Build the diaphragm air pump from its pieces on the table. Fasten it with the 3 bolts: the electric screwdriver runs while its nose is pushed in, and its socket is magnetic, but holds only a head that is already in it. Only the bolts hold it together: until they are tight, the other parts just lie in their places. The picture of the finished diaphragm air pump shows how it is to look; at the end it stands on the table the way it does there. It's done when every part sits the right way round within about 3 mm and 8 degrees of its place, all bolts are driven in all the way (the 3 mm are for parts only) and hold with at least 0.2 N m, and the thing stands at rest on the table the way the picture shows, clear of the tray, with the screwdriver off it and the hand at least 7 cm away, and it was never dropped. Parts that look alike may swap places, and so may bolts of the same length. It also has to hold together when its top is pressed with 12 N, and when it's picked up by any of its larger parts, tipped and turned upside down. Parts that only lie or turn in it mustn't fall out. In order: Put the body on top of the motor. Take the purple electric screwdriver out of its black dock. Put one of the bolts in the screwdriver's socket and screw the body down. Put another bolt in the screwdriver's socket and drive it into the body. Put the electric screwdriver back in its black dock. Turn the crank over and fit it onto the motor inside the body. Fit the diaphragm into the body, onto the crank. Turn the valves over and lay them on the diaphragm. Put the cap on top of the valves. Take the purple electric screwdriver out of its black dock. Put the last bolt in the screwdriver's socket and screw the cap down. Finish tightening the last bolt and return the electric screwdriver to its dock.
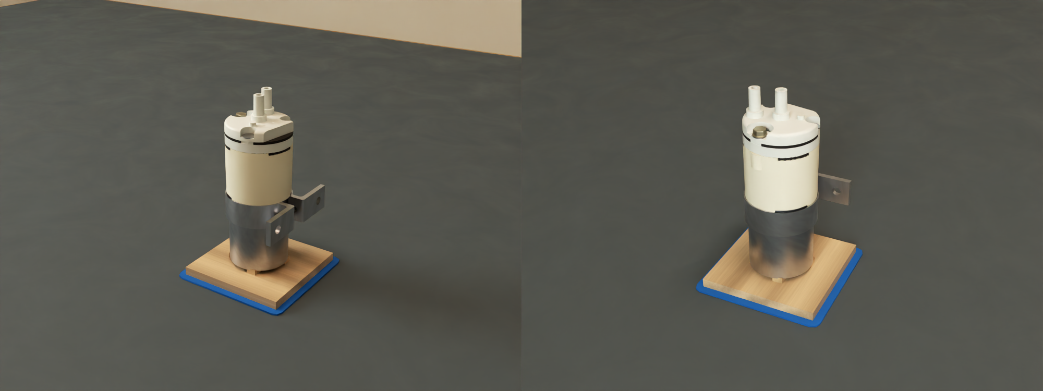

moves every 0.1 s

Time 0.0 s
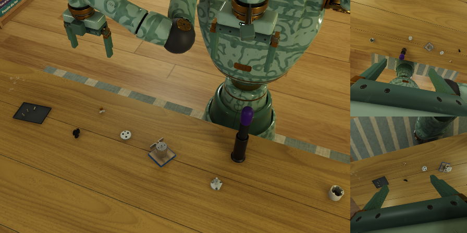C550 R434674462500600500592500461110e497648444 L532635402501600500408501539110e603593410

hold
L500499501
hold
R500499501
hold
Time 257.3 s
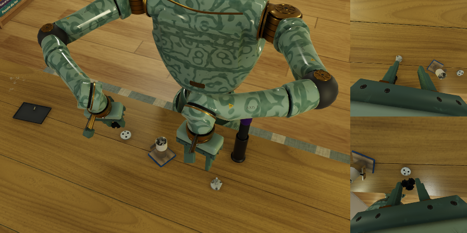C550 R448729435516595528402513514035e400676480 L510709384501600500416501554050e581657401

R528492495491484502500
R528492494491484502500
R529492494491484502500
R529493494490484502500
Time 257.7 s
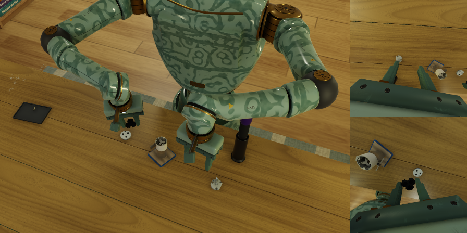C550 R460726433507598518401509488035e405674473 L510709384501600500416501554050e581657401

R529492494490484502500
R528491495491484502500e515496483
R526492496492486502500
R521494497493488502500
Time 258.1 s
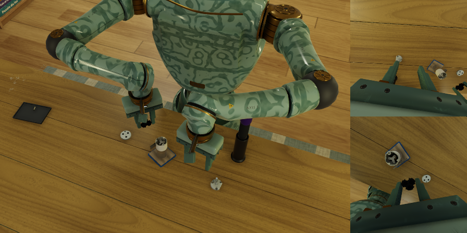C550 R472722430501600505406503465035e411672466 L510709384501600500416501554050e581657401

R516495499495491501500
R511497500497494500500
R505498499498497500500
hold
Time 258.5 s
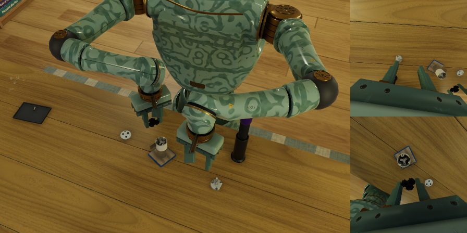C550 R477721429500600500410500456035e414670464 L510709384501600500416501554050e581657401

hold
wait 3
L500500500
R501500501 Le500496501
hold
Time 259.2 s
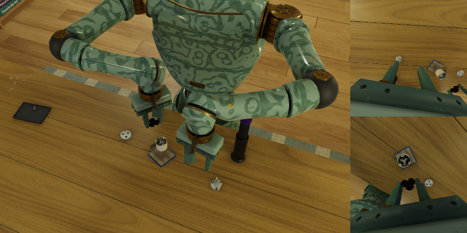C550 R477721429500600500410500456035e414670464 L510709384501600500416501554050e581656401

hold
R500500500e502496505 L501501501e499497503
R500500500e504493507
hold
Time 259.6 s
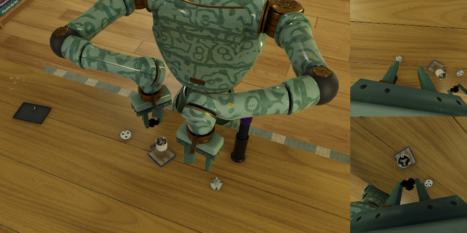C550 R477721429499600500410499455035e415668465 L511709384501600500416501554050e581654402

Re503494506 Le498496505
Re504491508 Le498494506
Re505489509 Le497491507
Re505490508 Le497493507
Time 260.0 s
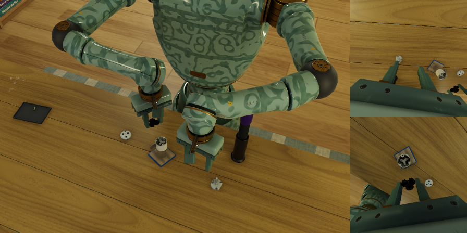C550 R477721430499600500410499456035e416665468 L511709385501600500416501554050e580651405

R500501501e505490508 L500501501e497492507
Re505490508 Le497491507
R500500500e506489508 Le497491507
Re506489508 Le497491508
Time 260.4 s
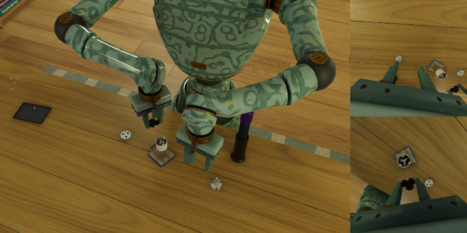C550 R477721429500600500410500455035e419660471 L510710384501600500416501554050e578648408

Re506489507 Le496490508
Re506489507 L500499500e496490508
Re506490507 Le496491507
R500499501e506490506 Le496491507
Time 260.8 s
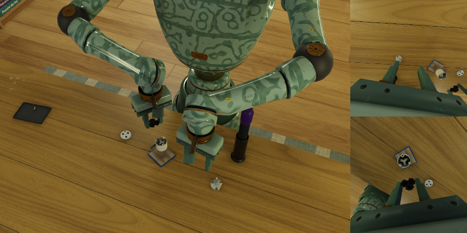C550 R477721429500600500410500456035e422656474 L511710384501600500416501554050e576644411

Re506491506 Le496492507
Re505491505 Le496492506
R500499500499500500500
Re504493504 L501499501e497494505
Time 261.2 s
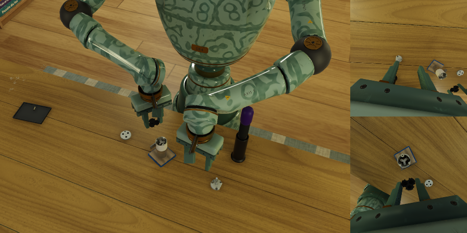C550 R477722430499600499410499455035e424652476 L511710385501600500416501554050e575641414

L501498500
R501497500e505493503 Le497493505
hold
hold
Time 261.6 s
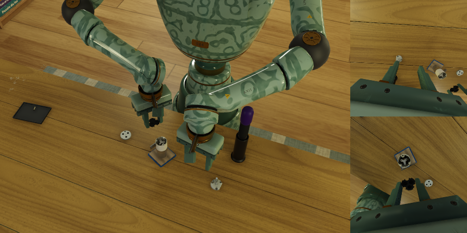C550 R477721430499600499410499455035e426650477 L511709385501600500416501554050e574638415

hold
hold
hold
hold
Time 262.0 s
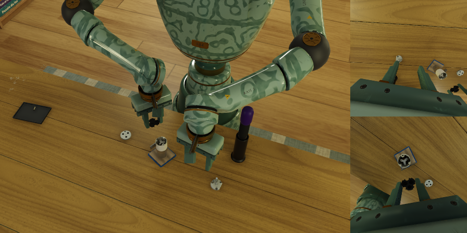C550 R477721429499600499410499455035e425650477 L511709384501600500416501554050e574639415

hold
hold
hold
R500499501
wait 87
L500499501
L501497502500502500500
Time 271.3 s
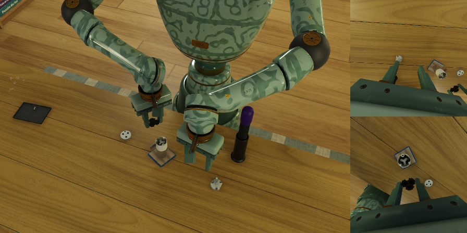C550 R477721429499600499410499455035e425650477 L511709385501600500416501555050e574638415

L502494503500504499500
L504489505499506498500
L506483506499509497500
L508479508498513496500
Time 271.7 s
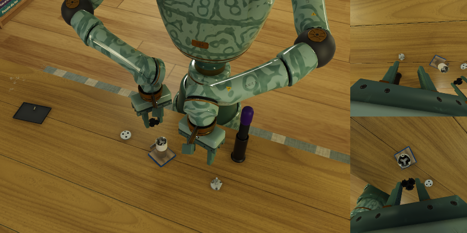C550 R477721429500600499410499455035e425650477 L513704387504600498423504564050e576636414

L509476509498516496500
L508476510498517495500
L507476510498518495500
L507478511499519495500
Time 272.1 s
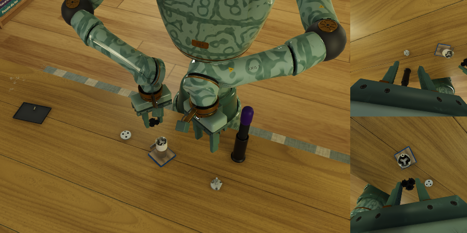C550 R477721429500600499410499455035e425650477 L516693391509599493443511581050e580629414

L507479511499518495500
L507481511499518494500
L507482511499518494500
L506484511499518495500
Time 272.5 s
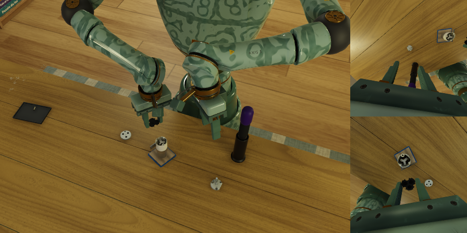C550 R477721429500600499410499455035e425650477 L519686395514598487468516593050e582624413

L505485511499518495500
L505486511499518494500
L505486511499518494500
L505486511499518494500
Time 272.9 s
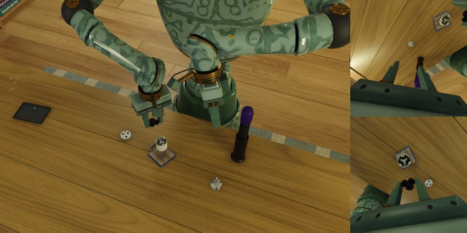C550 R477721429499600499410499455035e425650477 L521680400518597481496520598050e583620413

L506487510499518494500
L505489510499518494500
L505490510499518494500
L503490509500518494500
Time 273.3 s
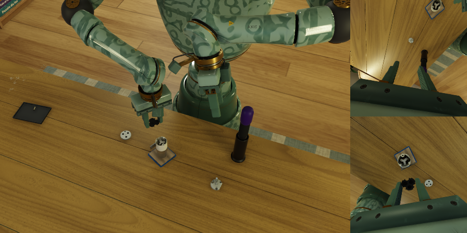C550 R477721429499600499410499455035e425650477 L523675404520595474524520595050e584617414

L502491509500518494500
L502493510499518494500
L502494510499518494500
L501495509499518494500
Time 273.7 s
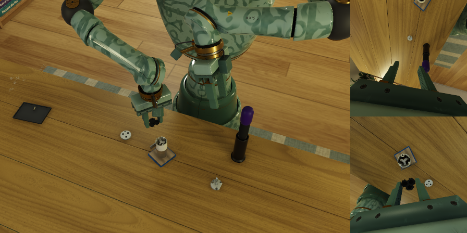C550 R477721429499600499410499455035e425650477 L523672408520593468551518584050e584615414

L500495509499518494500
L500496509499518493500
L500498509499517493500
L499500509499517493500
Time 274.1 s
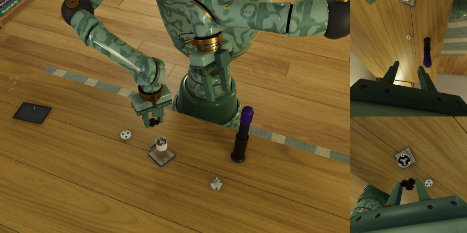C550 R477721429499600499410499455035e425650477 L523671412520590461573513568050e582614414

L498501509499518493500e495506500
L497501509499518493500
L497502509499517494500
L497505510499517493500
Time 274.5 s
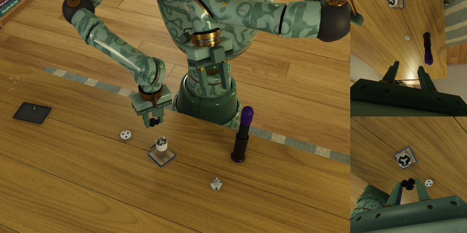C550 R477721430499600499410499455035e426649477 L522672416518587455589506546050e580616414

L497504509499518493500
L496505509499518493500
L496506509498517493500
L495508508498517493500
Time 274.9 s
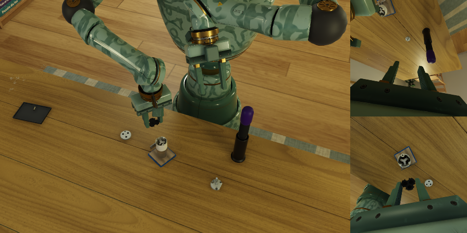C550 R477721430499600499410499455035e426649478 L520675419514585449598496521050e576618414

L495510508498518493500e493516500
L495511508498518493500
L494510508498517493500
L492511509498517493500e488505501
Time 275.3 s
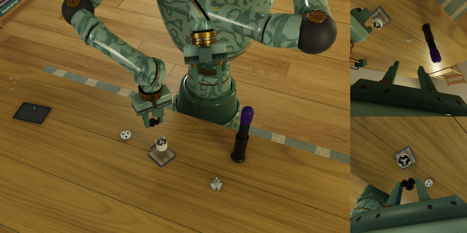C550 R477721429499600499410499455035e426649477 L518679423509582443599485495050e573624414

L491515509497517493500
L491517508497517492500
L491518508497517492500e490517504
L490519508497517493500e489513504
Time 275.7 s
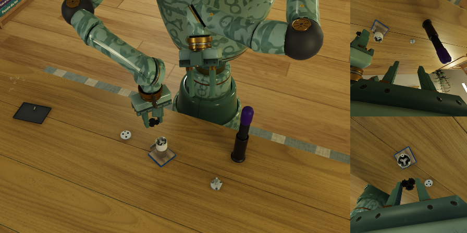C550 R477721429499600499410499455035e426649477 L514687426504578438592473471050e568630415

L489519508496517493500
L489521507496517492500
L488522507496517492500
L487525507496517493500
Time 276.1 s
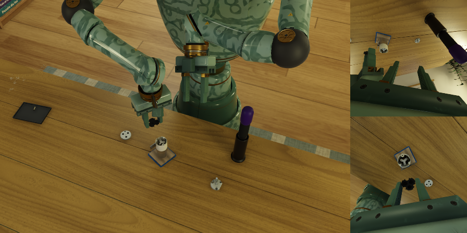C550 R477721429499600499410499455035e426649477 L509697429497575434578460452050e563638417

L486526507495517493500
R500500500 L486528508495517492500
R501501499 L486530509495516492500
R501501498 L486531508494516493500e493525512
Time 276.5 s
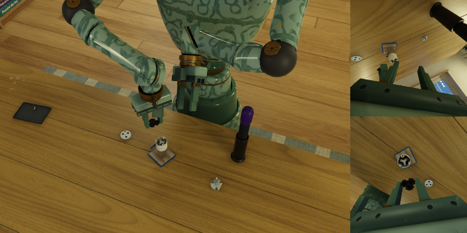C550 R477721429499600499410499455035e426650477 L502709432489570430559448438050e559649422

R502501498 L485533507494516493500e494524513
R502501497 L486535507494516493500
R502502497 L486536507494515493500
R501503498 L486533506495513494500
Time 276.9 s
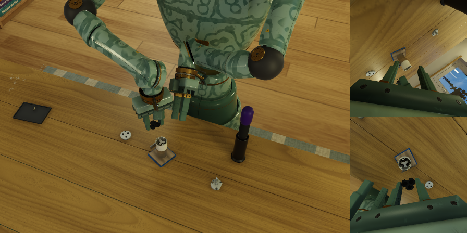C550 R478722428499600499410499455035e427650477 L496724435481565427538436433050e554658428

R501502498 L486528504496510496500
R502502498 L489520503498506497500
R502502498 L493512502499504498500
R501502498500500501500 L497506501
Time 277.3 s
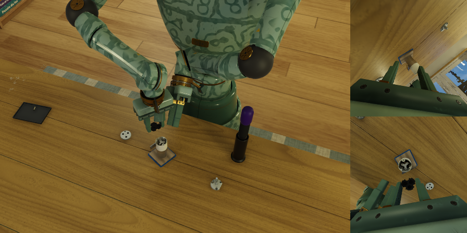C550 R479723427499600499410499455035e429651476 L492732436477563426529432433050e549660432

R501501497
R501501497 L500500500
R501502497
R502501498
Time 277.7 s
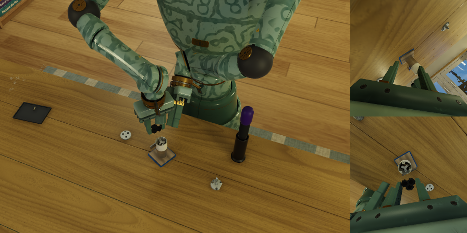C550 R479724425499600500410499455035e430651475 L492732436477564426529432432050e549660432

R502500499
hold
hold
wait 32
R502500496
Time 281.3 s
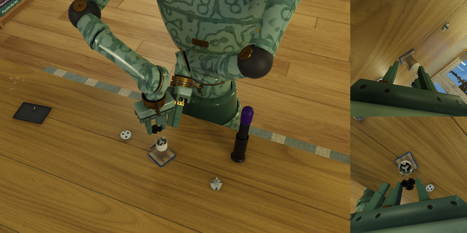C550 R479724425499600499411499455035e431651475 L492732436477564426529432432050e549660432

R504500492499502500500
R507500488498503501500
R508500485498504502500
R507499486498503501500
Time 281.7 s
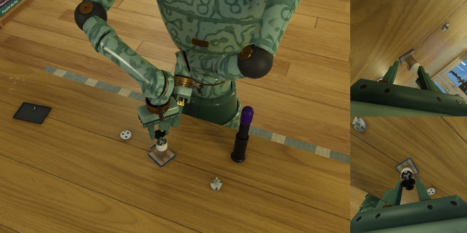C550 R482725420497600498409496460035e435651472 L492732436477564426529432432050e549660432

R505499490498502501500
hold
R501500499
hold
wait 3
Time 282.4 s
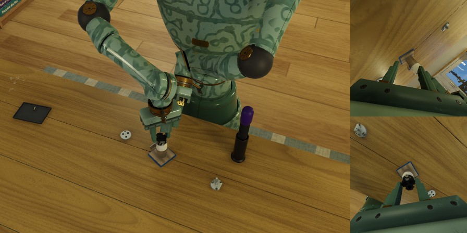C550 R483725418496600496408495461035e438651471 L492732436477564426529432432050e549660432

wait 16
R500500500
R500502500
R500504501500501499500
R500506501
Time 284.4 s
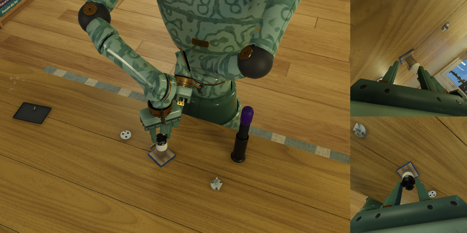C550 R483726418497600496408496461035e438652471 L492732436477564426529432432050e549660432

R500506501
R501504501
R500502500
hold
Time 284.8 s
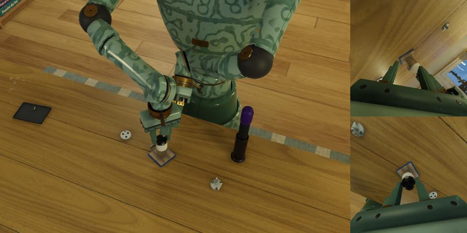C550 R483728418497600496408496462035e438653472 L492732436477564426529432432050e549660432

hold
hold
hold
hold
hold
hold
hold
hold
hold
hold
hold
hold
hold
hold
hold
R501500500
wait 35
R500500500500500500514
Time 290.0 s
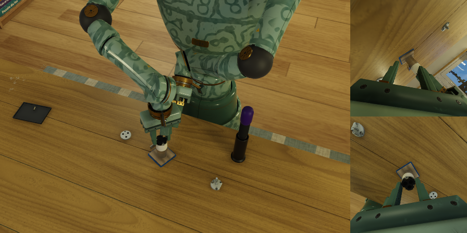C550 R483728418497600496408496461035e439653472 L492732436477564426529432432050e549660432

R500500500500500500510
hold
hold
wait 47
R500498500
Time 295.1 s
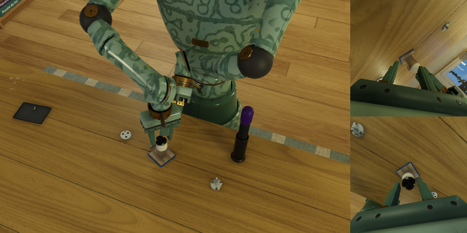C550 R483728417497600496408496461045e439653472 L492732436477564426529432432050e549660432

R500495500
R500494500
R500496500
R500498500500500500460
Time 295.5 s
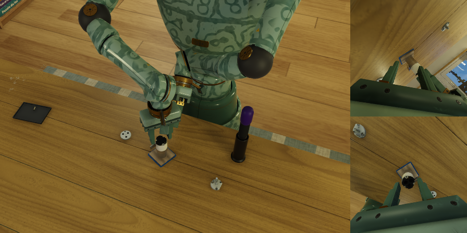C550 R483726417497600496408496461044e438652471 L492732436477564426529432432050e549660432

R501499501501500499460
R501500501501500499470
R500500500501500499500
R500500500501500499500
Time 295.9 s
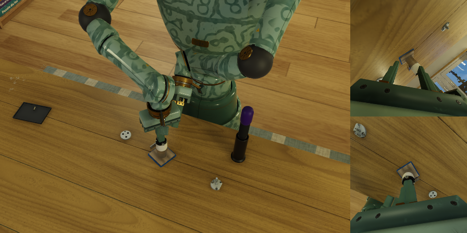C550 R483726417499600498408498461000e438652471 L492732436477564426529432432050e549660432

R501500500501500499500
R501500500501500499500
hold
hold
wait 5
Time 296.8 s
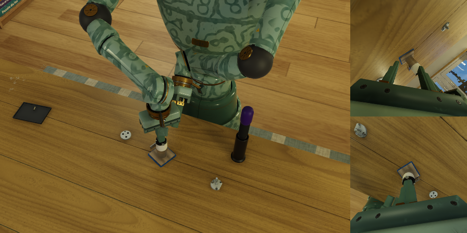C550 R483726417500600499408499461000e439652471 L492732436477564426529432432050e549660432

R500500501501500500500
hold
R500501500
hold
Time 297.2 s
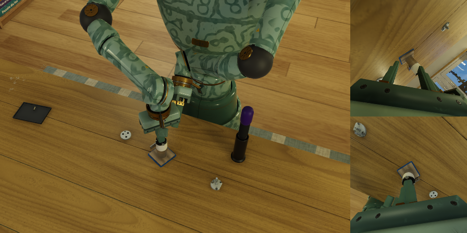C550 R483727417500600500408500461000e439652471 L492732436477564426529432432050e549660432

hold
R500501501
hold
hold
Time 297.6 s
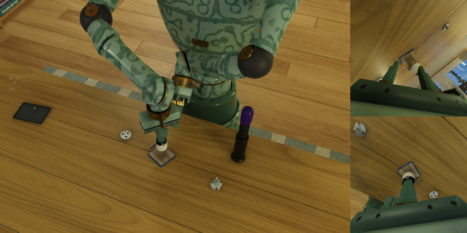C550 R483727417500600500408500461000e439653471 L492732436477564426529432432050e549660432

hold
hold
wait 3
Re499493496
hold
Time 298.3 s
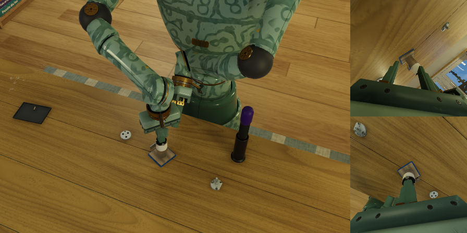C550 R483727417500600500408500461000e439651471 L492732436477564426529432432050e549661432

hold
hold
hold
hold
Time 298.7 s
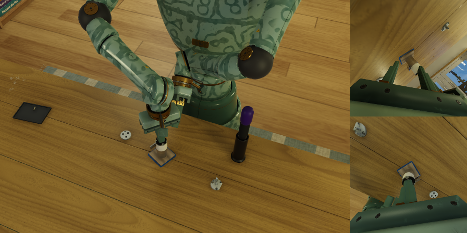C550 R483727417500600500408500461000e439651470 L492732436477564426529432432050e549661432

R499501500
R499501500499500500500
R499501499
R499500498
